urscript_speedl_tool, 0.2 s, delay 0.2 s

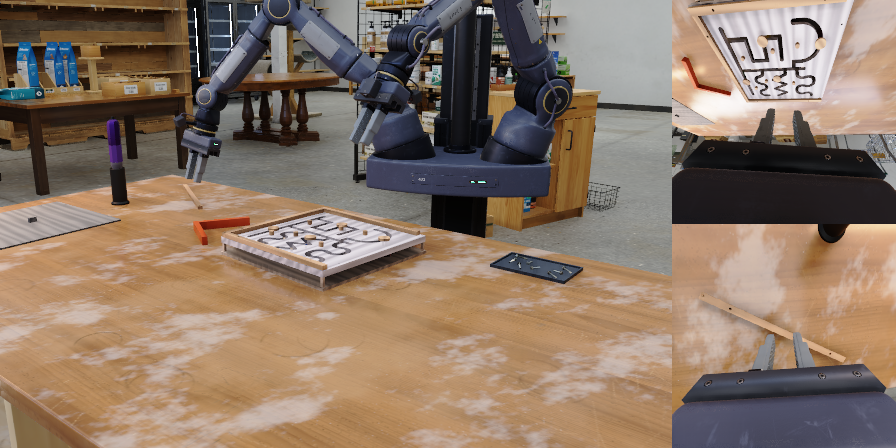R -398 371 1795, -26 96 -10, -77 -15 63, 26. L 51 195 1322, -44 84 -32, 59 0 -81, 26. Base. Camera 431, 0 27 96, 100 0 0

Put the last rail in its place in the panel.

speedl(in_tool([0.003, 0.004, 0.015, 0.14, -0.13, -0.66]), a=5) # right
rq_move(195) # right
speedl(in_tool([0.000, 0.000, 0.000, 0.00, 0.00, 0.00]), a=5) # left
rq_move(196) # left
set_base([0.000, 0.000, 0.00])
